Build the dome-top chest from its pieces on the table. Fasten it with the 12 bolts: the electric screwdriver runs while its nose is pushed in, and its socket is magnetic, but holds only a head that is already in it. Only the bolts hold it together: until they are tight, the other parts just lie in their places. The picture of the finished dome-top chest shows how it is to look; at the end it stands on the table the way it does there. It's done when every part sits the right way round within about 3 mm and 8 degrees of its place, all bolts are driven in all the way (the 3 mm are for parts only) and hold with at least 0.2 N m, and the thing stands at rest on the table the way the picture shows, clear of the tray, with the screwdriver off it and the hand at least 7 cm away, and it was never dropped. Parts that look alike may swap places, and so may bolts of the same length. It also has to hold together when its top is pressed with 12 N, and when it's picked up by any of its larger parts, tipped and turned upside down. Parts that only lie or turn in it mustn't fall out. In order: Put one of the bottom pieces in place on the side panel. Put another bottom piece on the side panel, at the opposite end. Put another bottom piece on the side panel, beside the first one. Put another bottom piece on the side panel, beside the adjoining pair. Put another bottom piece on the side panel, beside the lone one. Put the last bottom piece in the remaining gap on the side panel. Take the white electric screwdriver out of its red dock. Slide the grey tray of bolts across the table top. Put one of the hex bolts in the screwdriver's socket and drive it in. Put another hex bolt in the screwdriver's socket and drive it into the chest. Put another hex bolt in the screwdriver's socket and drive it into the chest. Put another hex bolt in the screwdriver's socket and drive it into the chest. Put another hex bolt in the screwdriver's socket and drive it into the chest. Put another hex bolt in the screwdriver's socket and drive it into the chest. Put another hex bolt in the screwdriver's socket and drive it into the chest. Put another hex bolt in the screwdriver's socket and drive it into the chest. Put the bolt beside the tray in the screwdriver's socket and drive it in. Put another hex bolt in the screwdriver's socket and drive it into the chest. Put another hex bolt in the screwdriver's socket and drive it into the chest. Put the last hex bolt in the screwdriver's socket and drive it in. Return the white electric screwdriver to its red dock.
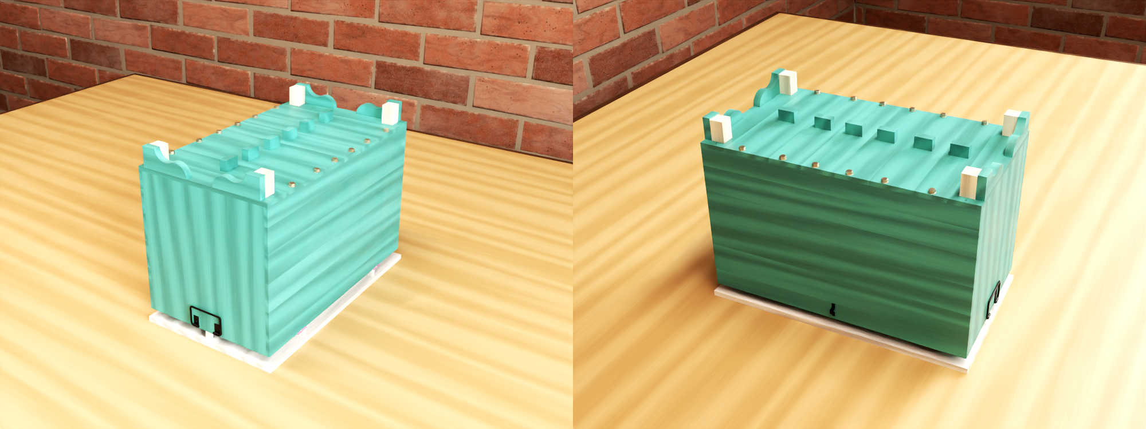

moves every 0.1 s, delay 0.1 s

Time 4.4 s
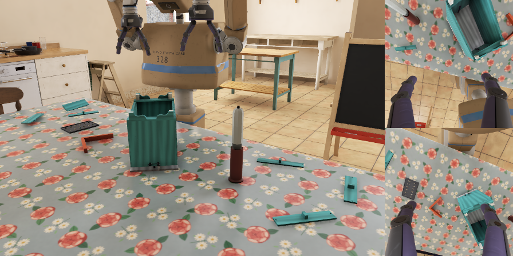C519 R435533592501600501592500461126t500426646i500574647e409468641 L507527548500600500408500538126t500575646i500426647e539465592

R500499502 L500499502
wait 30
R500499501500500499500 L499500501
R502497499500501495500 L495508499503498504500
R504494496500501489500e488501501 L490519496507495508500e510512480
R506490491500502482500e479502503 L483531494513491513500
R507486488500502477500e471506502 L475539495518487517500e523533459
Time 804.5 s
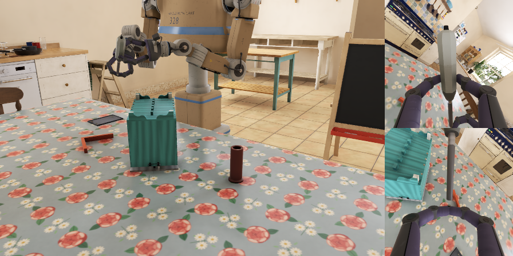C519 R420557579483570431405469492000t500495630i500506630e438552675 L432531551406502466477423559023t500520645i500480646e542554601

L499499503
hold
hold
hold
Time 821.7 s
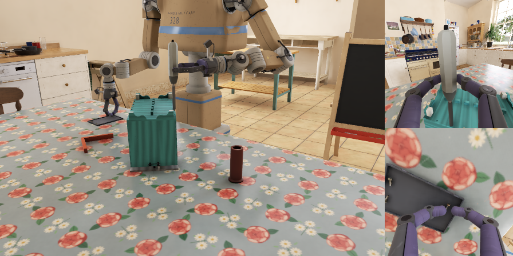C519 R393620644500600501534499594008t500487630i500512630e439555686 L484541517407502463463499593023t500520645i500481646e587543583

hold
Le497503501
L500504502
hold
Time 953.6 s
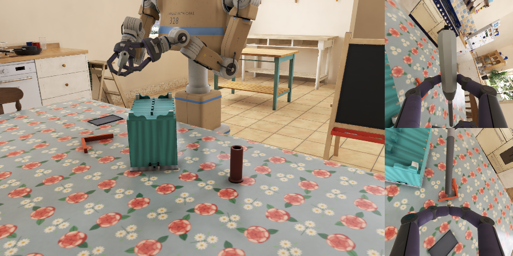C519 R420557580475583449409462484000t500493629i500507630e425545665 L435538544416532456454415525023t500521645i500481646e534552603

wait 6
L499498504
L498499506
L497500507
L497500507
L498500506
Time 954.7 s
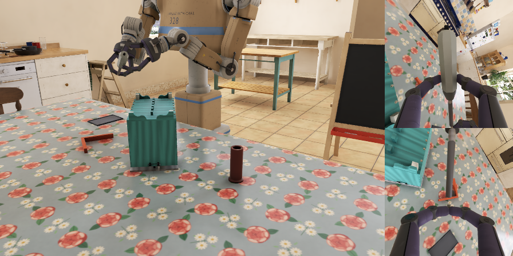C519 R420557580475583449409462484000t500493629i500507630e425545665 L434538545416532456454415525023t500521645i500481646e533552603

L499500504
R501498501
hold
hold
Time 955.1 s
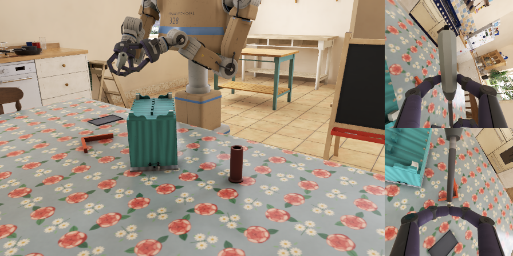C519 R420557580475583449409462484000t500493629i500507630e425545665 L434539547416533456454415525023t500521645i500481646e533552604

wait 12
L501498502
L501498503
L501498504
L500498505
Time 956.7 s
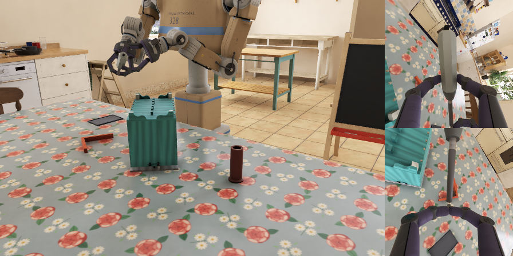C519 R420557580475583449409462484000t500493629i500507630e425545665 L434539547416532456454415525023t500521645i500481646e533553605

L500499505
L500500505
L500500505
L499499504
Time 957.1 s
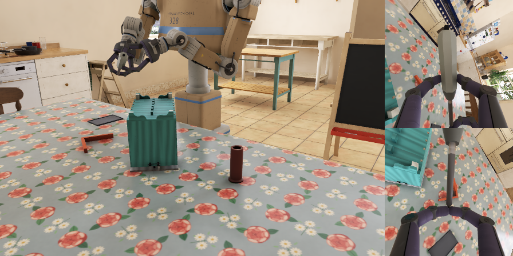C519 R420557580475583449409462484000t500493629i500507630e425545665 L433540549416532456454415525023t500521645i500481646e534553606

Rt500504498 L500499504
L500499503
hold
R501499500
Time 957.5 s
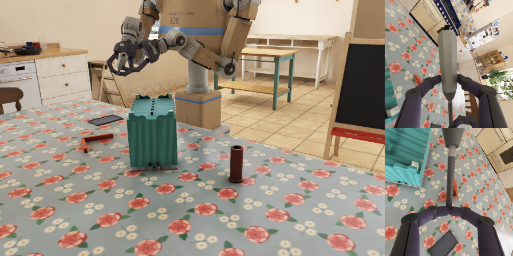C519 R420557580475583449409462484000t500493629i500507630e425545665 L433540549416532456454415525023t500521645i500481646e534553606

L501498501
hold
hold
Le503500491
hold
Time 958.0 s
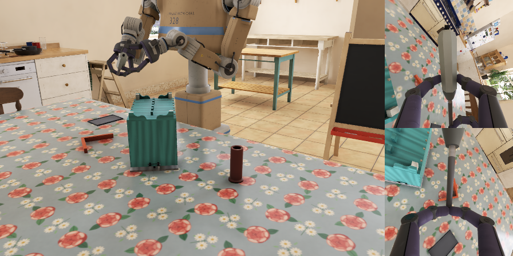C519 R420557580475583449409462484000t500493629i500507630e425545665 L433540549416532456454415525023t500521645i500481646e534553606

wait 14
Ri500493496
hold
hold
hold
hold
hold
hold
hold
hold
hold
hold
hold
hold
hold
Rt500502499i500496498
Rt500501500i500499500
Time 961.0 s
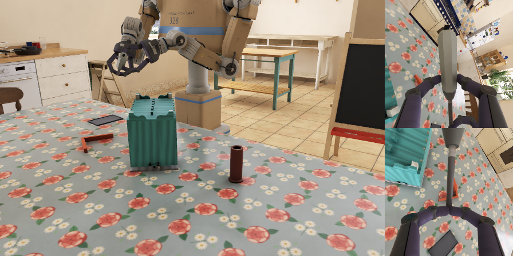C519 R420557580475583449409462484000t500493630i500507630e425545665 L433540549416532456454415525023t500521645i500481646e535553604

Rt500498500i500502500
Rt500496500i500504500
Rt500494500i500505500
Rt500496500
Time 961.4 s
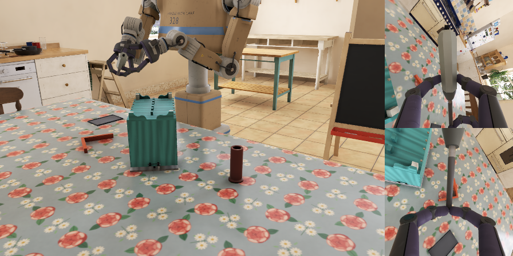C519 R420557580475583449409462484003t500490630i500510630e425545665 L433540549416532456454415525023t500521645i500481646e535553604

Rt500497500i500503500
hold
R500500504
R498503510500501499500
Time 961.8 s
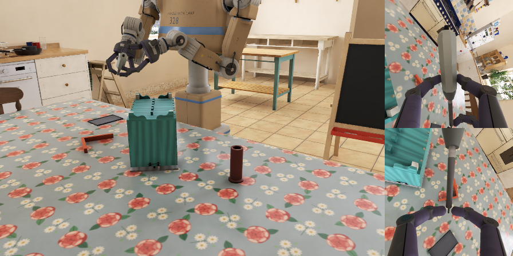C519 R420557580475583449409462484009t500487630i500512630e425545665 L433540549416532456454415525023t500521645i500481646e535553604

R492503514498505497500
R484498513494512493500
R474490510490519489500
R468483507489523486500
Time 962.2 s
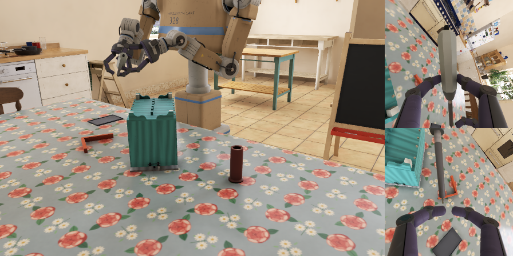C519 R413556585475581447404471500009t500487630i500513630e424547670 L433540549416532456454415525023t500521645i500481646e535553604

R464478505488525484500
R462474502487525483500
R463473500487524484500
R465472498488523484500
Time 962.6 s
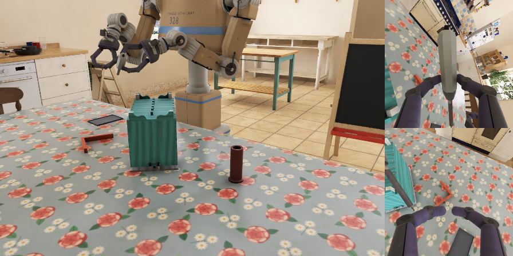C519 R400548586476578442406494532009t500487630i500513630e426547668 L433540549416532456454415525023t500521645i500481646e535553604

R472475496490520486500
R481480495492515490500
R490486495494511493500
R496492498
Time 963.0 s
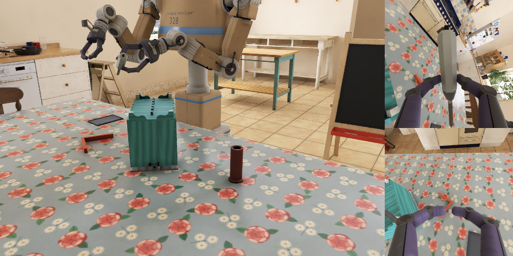C519 R389539583475575438418518555009t500487630i500513630e424542661 L433540549416532456454415525023t500521645i500481646e535553604

hold
hold
hold
hold
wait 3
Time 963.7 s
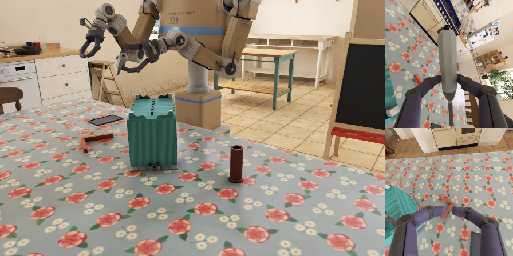C519 R388539583474574438419519556009t500487630i500513630e423542660 L433540549416532456454415525023t500521645i500481646e535553604

L501496501
L501490501
L501482501e494498489
L501476501
L501473500
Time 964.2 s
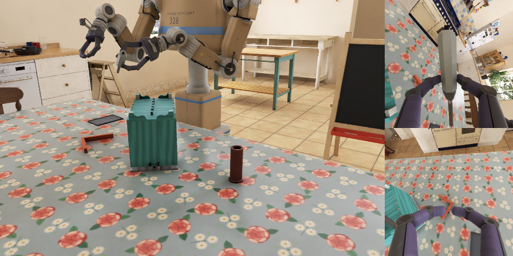C519 R388539583474574438419519556009t500487630i500513630e423542660 L433536549416532456454415525023t500521645i500481646e533552601

L500471501e487493487
L501470502e489492480
L502471502
L502472501
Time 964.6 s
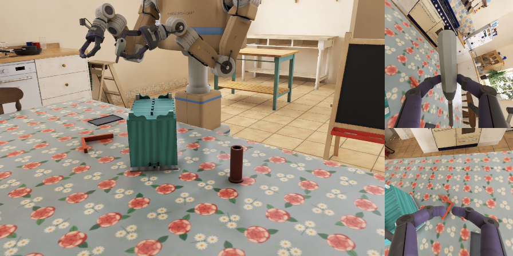C519 R388539583474574438419519556009t500487630i500513630e423542660 L433525549416532456454415525023t500521645i500481646e529549595

L501471501
L501471500
L502468500497500499500
L503467498494500499500
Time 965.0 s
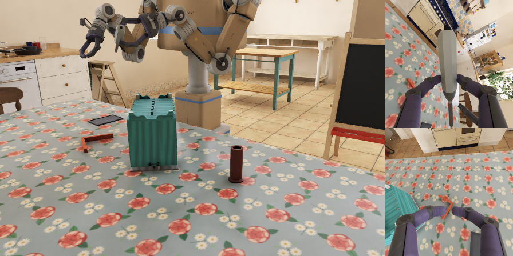C519 R388539583474574438419519556009t500487630i500513630e423542660 L433516549416532456454415525023t500521645i500481646e525546589

L505469489487501497500
L507475480482501495500
L509484473478500494500
L511493469478500494500
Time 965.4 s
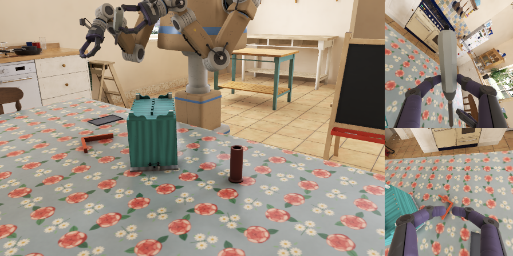C519 R388539583474574438419519556009t500487630i500513630e423542660 L435503543417528451450424541023t500521645i500481646e523541578

L512499465478500494500e506509511
L512504465479499493500e510508505
L511508465479499493500
L510512467480498493500e522504487
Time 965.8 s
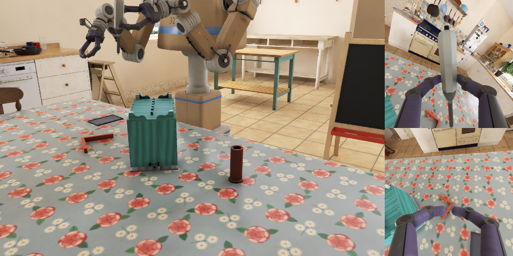C519 R389539583474574438419519556009t500487630i500513630e423542660 L439504528420520443443445561023t500521645i500481646e526544580

L510515468481498493500
L511517468481498493500
L511521471482498493500
L510525475484497493500
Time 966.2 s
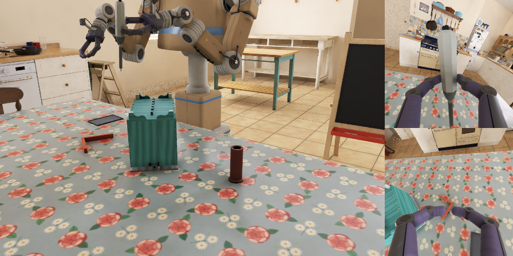C519 R389539583474574438419519556009t500487630i500513630e423542660 L443509516423513437437467570023t500521645i500481646e535545575

L507528479485497493500e519502495
L505530483486497494500
L504533487488497494500
L504533492491498495500
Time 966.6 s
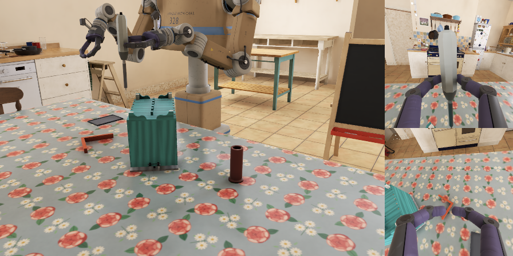C519 R389539583474574438419519556009t500487630i500513630e423542660 L446523505427506432432491572023t500521645i500481646e545547574

L502529497494499497500
L501521500
L500511502
L500503502
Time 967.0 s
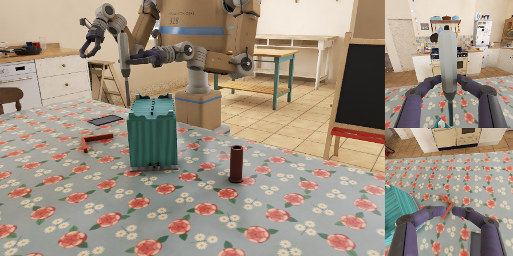C519 R389539583474574438419519556009t500487630i500513630e423542660 L447534503428504430430499572023t500521645i500481646e546548577

hold
hold
hold
hold
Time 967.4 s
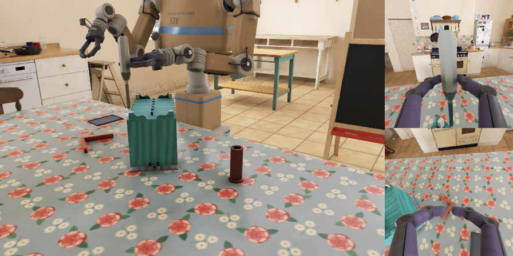C519 R389539583474574438419519556009t500487630i500513630e423542660 L447535503428504430430499572023t500521645i500481646e546548577

hold
hold
hold
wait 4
L500499501
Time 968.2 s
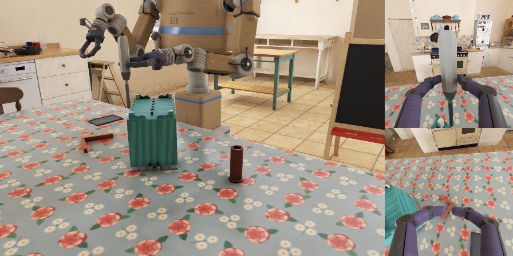C519 R389539583474574438419519556009t500487630i500513630e423542660 L447535503428504430430499572023t500521645i500481646e546548577

L500502500
L500504499
L501505500e500499497
L501503501
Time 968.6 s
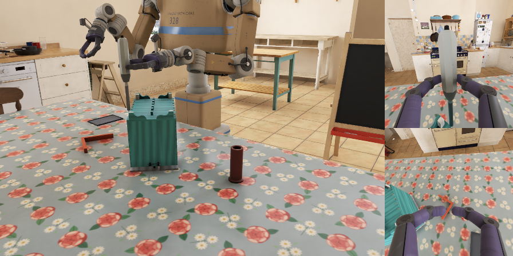C519 R389539583474574438419519556009t500487630i500513630e423542660 L447537503428504430430499572023t500521645i500481646e546548577

L501502501
hold
hold
L500497502
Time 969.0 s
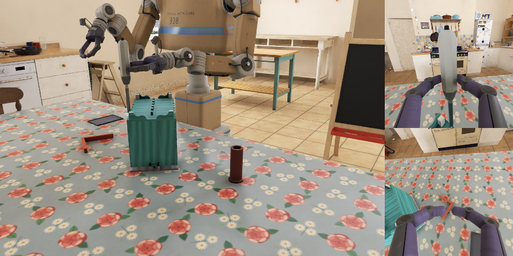C519 R389539583474574438419519556009t500487630i500513630e423542660 L447538503428504430430499572023t500521645i500481646e547548577

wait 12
L501499501
hold
L500499501
L500499501
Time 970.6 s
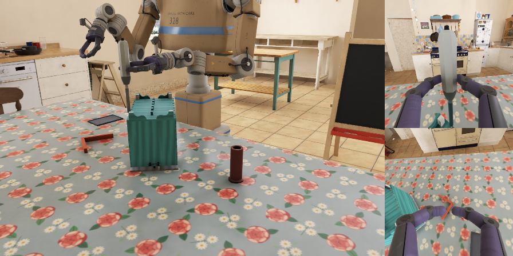C519 R389539583474574438419519556009t500487630i500513630e423542660 L447538502428504430430499572023t500521645i500481646e547548577

hold
hold
L501499501
hold
